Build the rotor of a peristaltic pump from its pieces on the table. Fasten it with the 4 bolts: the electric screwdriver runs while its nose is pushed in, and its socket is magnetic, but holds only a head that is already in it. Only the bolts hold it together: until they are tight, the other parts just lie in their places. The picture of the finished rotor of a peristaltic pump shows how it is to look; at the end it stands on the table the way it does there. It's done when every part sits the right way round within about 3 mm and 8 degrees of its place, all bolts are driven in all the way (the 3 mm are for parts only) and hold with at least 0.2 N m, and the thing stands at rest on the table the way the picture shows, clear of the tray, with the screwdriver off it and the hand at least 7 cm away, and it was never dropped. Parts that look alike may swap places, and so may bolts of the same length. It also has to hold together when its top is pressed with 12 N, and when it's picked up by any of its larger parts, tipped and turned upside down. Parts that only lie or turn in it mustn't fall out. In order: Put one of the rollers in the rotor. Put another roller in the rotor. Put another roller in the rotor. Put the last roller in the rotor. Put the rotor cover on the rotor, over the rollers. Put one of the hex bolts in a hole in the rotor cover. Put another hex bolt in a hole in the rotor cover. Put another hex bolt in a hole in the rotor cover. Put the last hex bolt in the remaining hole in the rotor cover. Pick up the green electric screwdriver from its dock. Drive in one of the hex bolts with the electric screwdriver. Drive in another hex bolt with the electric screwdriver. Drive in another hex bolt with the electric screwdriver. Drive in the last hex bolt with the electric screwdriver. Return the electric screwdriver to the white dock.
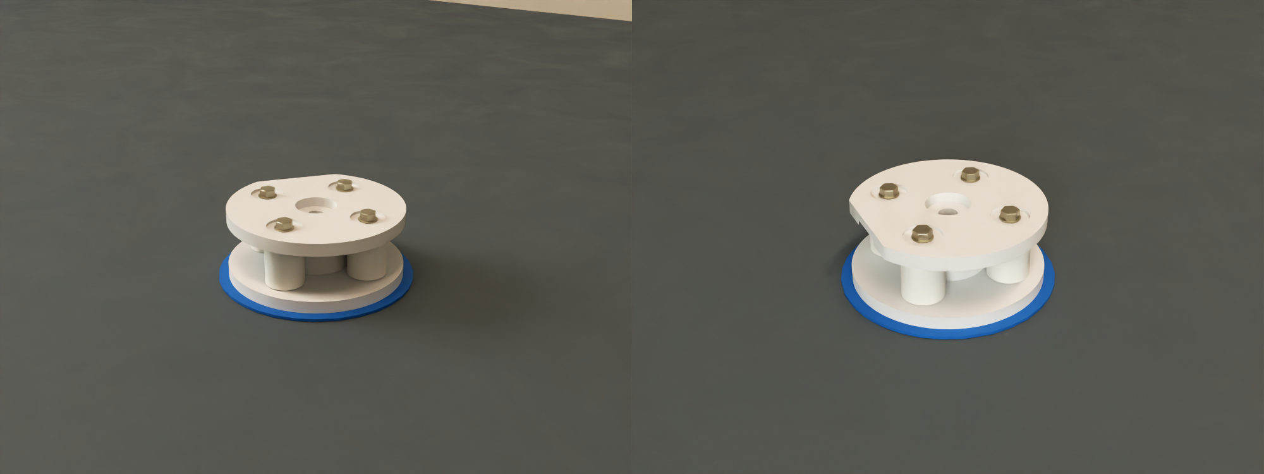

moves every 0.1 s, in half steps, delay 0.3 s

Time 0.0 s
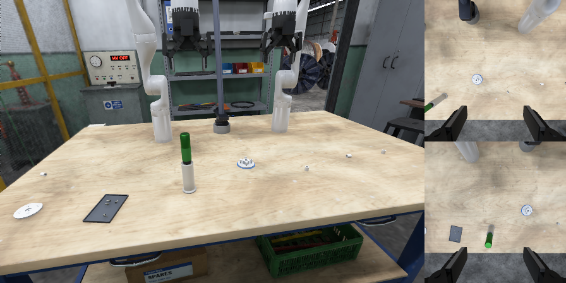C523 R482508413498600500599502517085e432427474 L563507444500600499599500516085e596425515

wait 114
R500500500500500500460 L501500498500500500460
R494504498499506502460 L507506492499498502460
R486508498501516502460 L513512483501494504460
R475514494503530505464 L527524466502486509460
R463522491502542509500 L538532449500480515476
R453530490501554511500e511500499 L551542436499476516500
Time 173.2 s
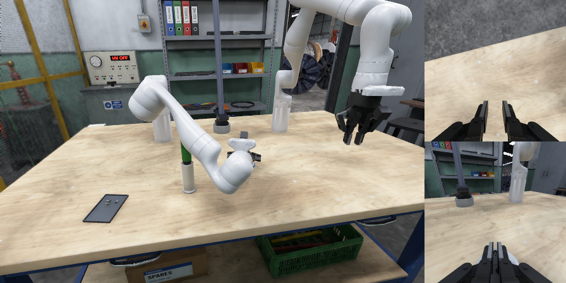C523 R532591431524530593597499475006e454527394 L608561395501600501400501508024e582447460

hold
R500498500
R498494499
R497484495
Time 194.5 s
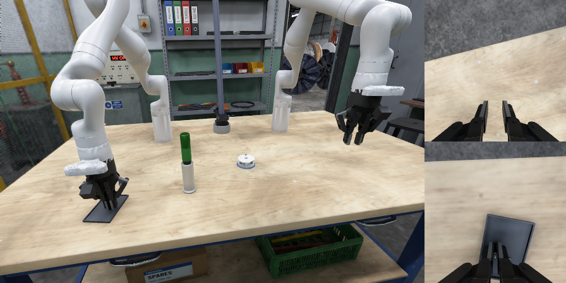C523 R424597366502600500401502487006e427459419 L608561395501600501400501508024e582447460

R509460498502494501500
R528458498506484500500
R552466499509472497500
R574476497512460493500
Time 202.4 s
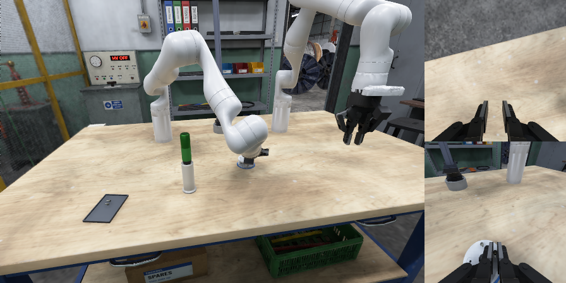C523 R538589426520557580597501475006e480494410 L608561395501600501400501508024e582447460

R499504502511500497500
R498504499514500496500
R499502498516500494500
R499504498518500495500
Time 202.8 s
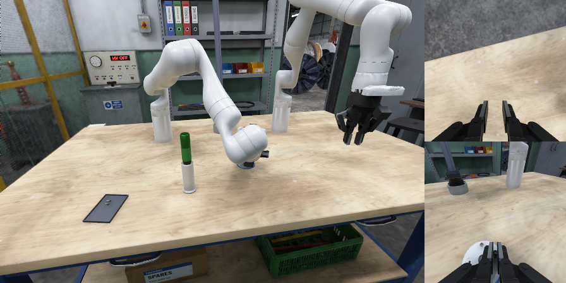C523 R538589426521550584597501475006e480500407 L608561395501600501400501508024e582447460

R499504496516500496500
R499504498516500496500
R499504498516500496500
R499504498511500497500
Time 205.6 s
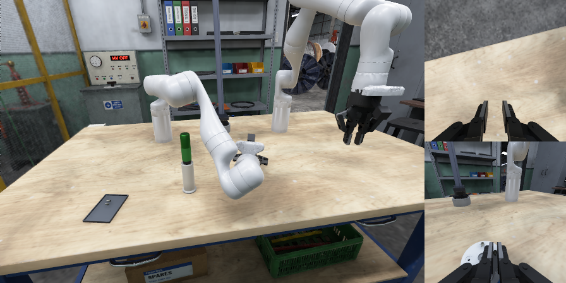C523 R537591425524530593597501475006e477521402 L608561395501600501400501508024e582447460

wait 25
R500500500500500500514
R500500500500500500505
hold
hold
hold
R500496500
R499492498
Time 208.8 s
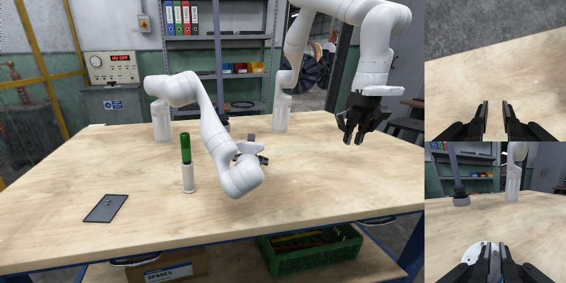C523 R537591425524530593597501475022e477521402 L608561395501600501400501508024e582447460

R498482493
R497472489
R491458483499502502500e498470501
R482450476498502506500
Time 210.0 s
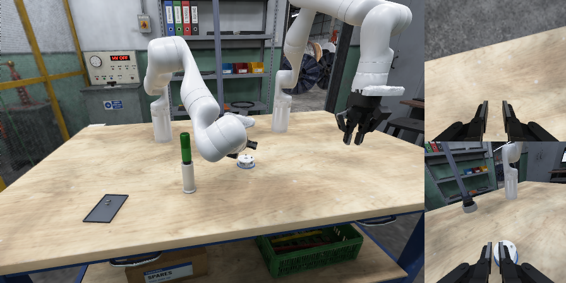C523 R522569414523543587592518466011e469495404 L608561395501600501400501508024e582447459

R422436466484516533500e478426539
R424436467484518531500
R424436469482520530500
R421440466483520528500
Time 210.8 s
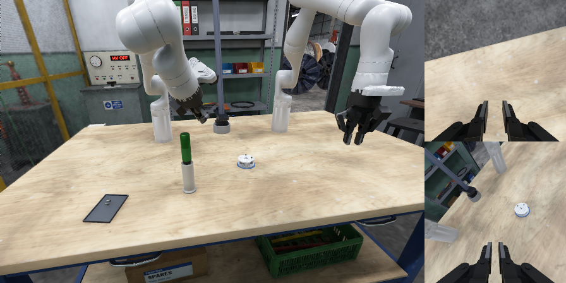C523 R488541400518571568563544436011e455461420 L608561395501600501400501508024e582447459

R426538467483526522500
R424554467481526521500
R424564467481526521500
R425566465479526521500
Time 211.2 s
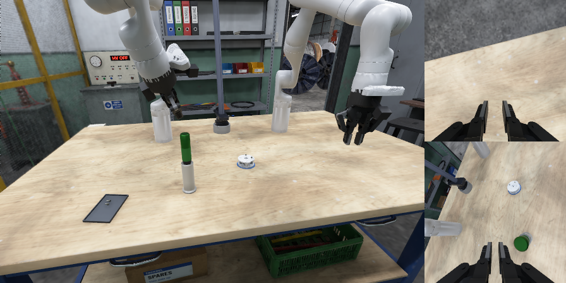C523 R472537393515582555541545421011e451454427 L608561395501600501400501508024e582447460

R425566465478528518500
R424564467478530516500e497492510
R422564466478530516500
R425564465478528516500
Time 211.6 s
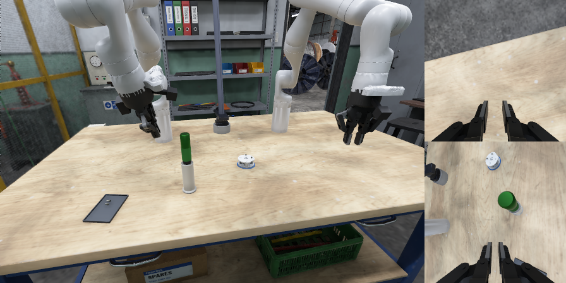C523 R455550386510591541518538409011e448451429 L608561395501600501400501508024e582447460

R423566464477530514500
R425566465476530511500
R426566467476530510500
R438560471479526508500
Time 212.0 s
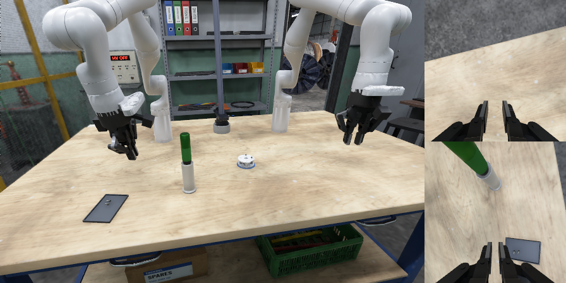C523 R439564379506597525493525403011e447451429 L608561395501600501400501508024e582447460

R446554477483522507500
R465546483486516504500e500514485
R482534490
R494518494496502501500
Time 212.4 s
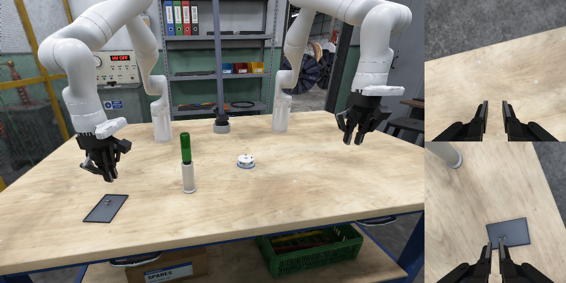C523 R423578372502600508471509405011e443452426 L608561395501600501400501508024e582447460

R501508498
hold
hold
hold
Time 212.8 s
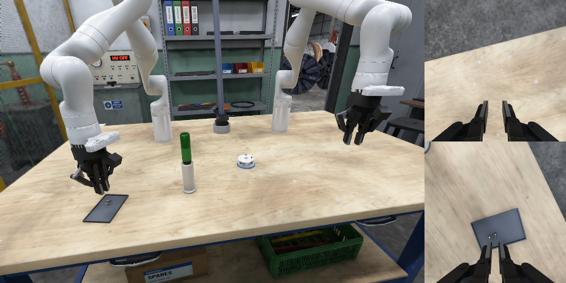C523 R418585370501600502464502407011e443455424 L608561395501600501400501508024e582447460

hold
hold
hold
hold
hold
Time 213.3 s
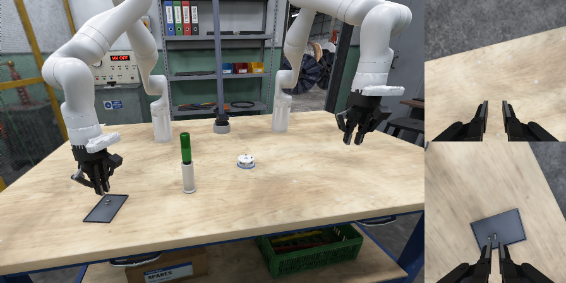C523 R418585370501600502464502407011e443455424 L608561395501600501400501508024e582447460

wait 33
R501506498
R503512497
R505522497
R507528496499502502500
R507534498
R507534498
R502528499
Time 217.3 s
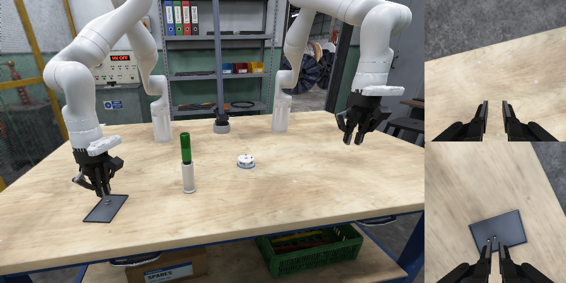C523 R419588369501600502464502407011e443456422 L608561395501600501400501508024e582447460

R502520499
R502514501
R500508500
hold
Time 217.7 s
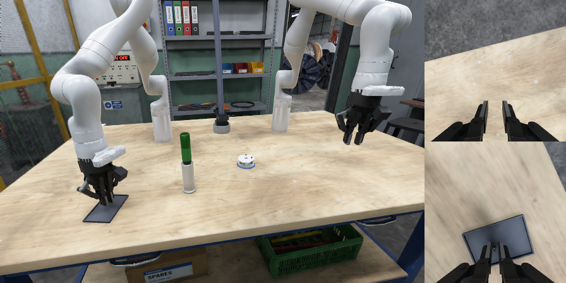C523 R420595369500600502463502407011e444460419 L608561395501600501400501508024e582447460

R500500500
R500500500500500500494
R500500500500500500494
R500500500500500500494
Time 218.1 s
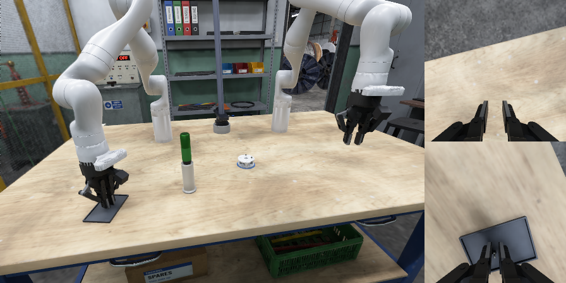C523 R420597369500600502463502407011e444461418 L608561395501600501400501508024e582447460

hold
hold
hold
hold
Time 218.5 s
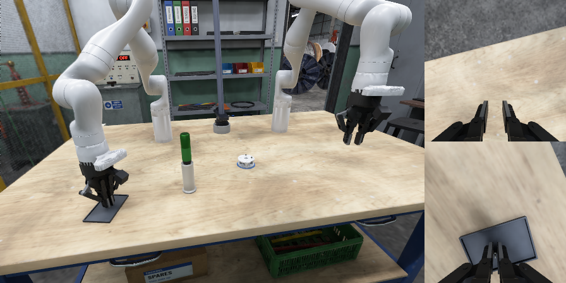C523 R420597369500600502463502407006e444461418 L608561395501600501400501508024e582447460

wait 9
R500494500
R500486500
R500470500
R504458501501498498500
R515444507504494499500
R527436514507488498500
R545432524511480497500
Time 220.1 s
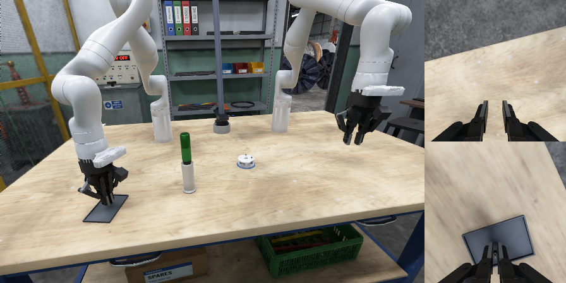C523 R420594369500600502463502407006e444459420 L608561395501600501400501508024e582447460

R557432532514474494500e520474531
R570430538517470493500
R568428539517468493500
R571428540517468491500
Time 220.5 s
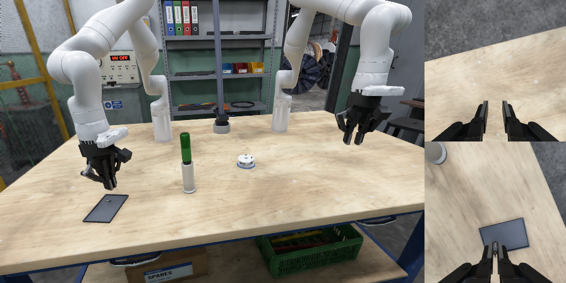C523 R425580372501600506471506405006e445453426 L608561395501600501400501508024e582447460

R573428541518468489500
R573428541519468487500
R573428541519468487500
R573430541519468487500
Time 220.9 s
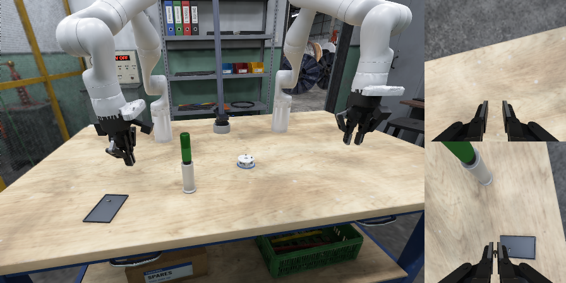C523 R440565380505598518494518402006e448447434 L608561395501600501400501508024e582447459

R574430539517468484500
R573432541518470482500e511500503
R573438543516470482500
R575458543516470482500
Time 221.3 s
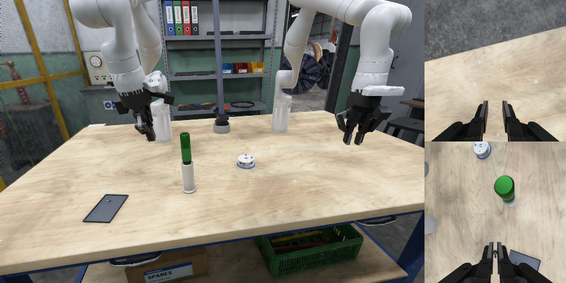C523 R455549388508595531519530406006e449445438 L608561395501600501400501508024e582447459

R575484542517470480500
R577518542517470478500
R577546542517470478500
R577560544516470476500
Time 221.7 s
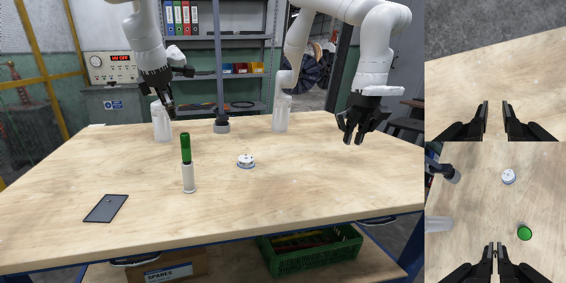C523 R471536397511590543543535417006e451444439 L608561395501600501400501508024e582447459

R577564544516472476500
R575564542514474475500e530542463
R577566544514474473500
R577564542513476471500
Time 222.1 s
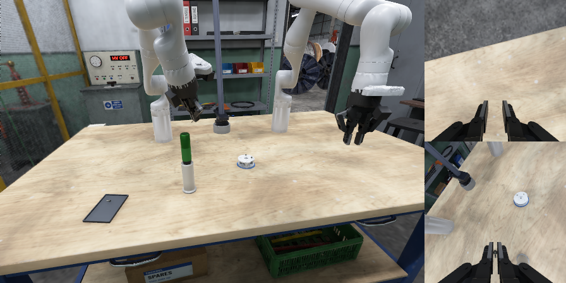C523 R487544406513582556566535433006e455450432 L608561395501600501400501508024e582447460

R575566542513476472500
R575564542511476470500
R575562542511478470500e534564464
R568562537511482472500
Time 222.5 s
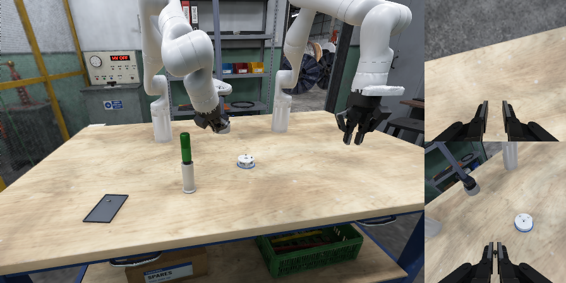C523 R504558414516572567583526451006e462460424 L608561395501600501400501508024e582447460

R562564538510484474500
R546558528506490479500
R531548522504494487500
R514534510502498494500
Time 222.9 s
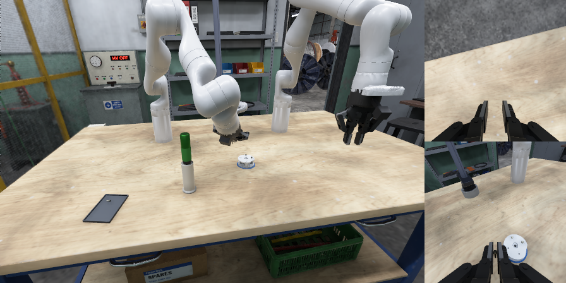C523 R520572423518562576594511469006e469474415 L608561395501600501400501508024e582447460

R505524506
R500512500
hold
hold
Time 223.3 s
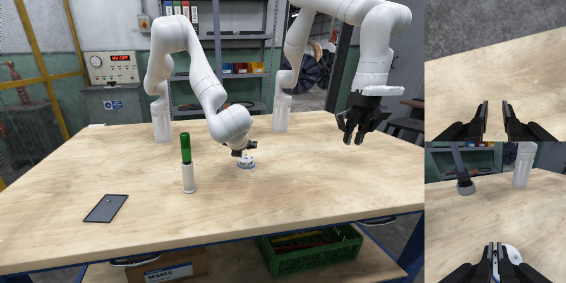C523 R527583428520557580597502475006e473485411 L608561395501600501400501508024e582447460

hold
hold
hold
hold
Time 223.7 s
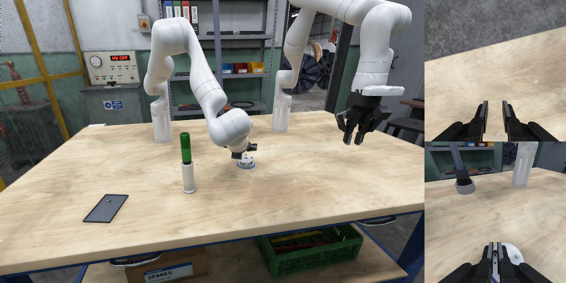C523 R527585429520557580597501475006e473485410 L608561395501600501400501508024e582447460

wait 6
R501502498498500499500
R499506496496500501500
R497510495493500504500
R497512495490500505500
R499512496
R499512498502500501500
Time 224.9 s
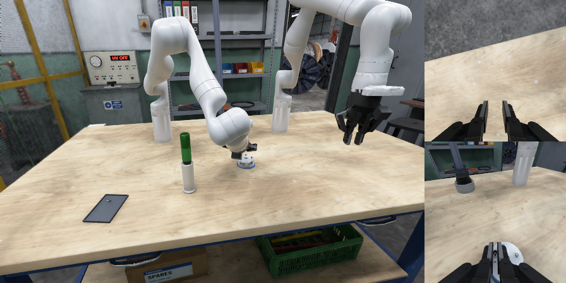C523 R527585428520558579597501475006e473485410 L608561395501600501400501508024e582447460

R498514499506502500500
R501512498509502498500
R502506499509500497500
R499506502509500497500
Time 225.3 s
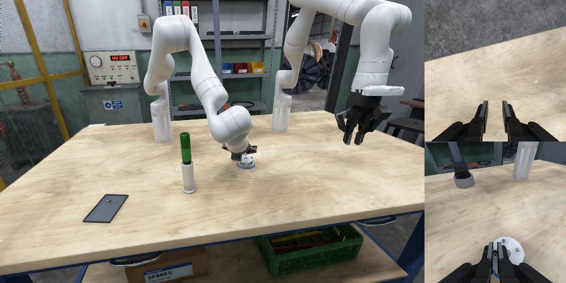C523 R527588427519561577597503475006e474485411 L608561395501600501400501508024e582447460

R498502499509500497500
R498504499509500498500e505524491
R500504500509500498500
R500504500509500497500
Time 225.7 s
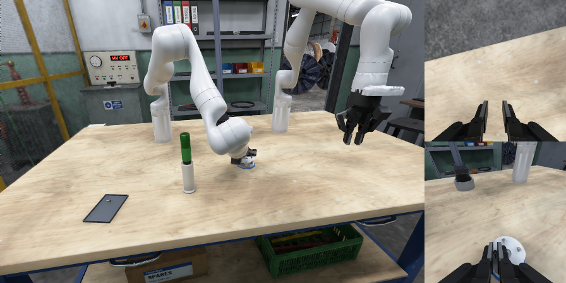C523 R527589427520556580597502474006e473490408 L608561395501600501400501508024e582447460

R500504500514500496500
R499502498516500496500
R499502498516500496500
R499504496516500496500
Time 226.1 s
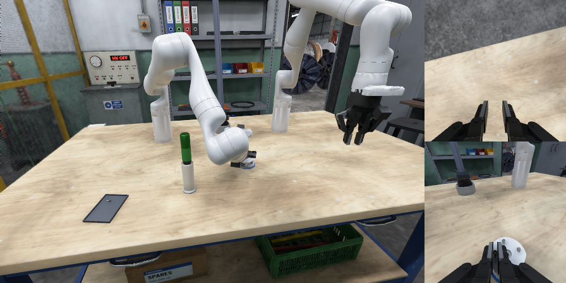C523 R527590427521549584597502474006e473496406 L608561395501600501400501508024e582447460

R499504496516500494500
R499504496516500494500
R499504498514500496500
R500504500509500498500
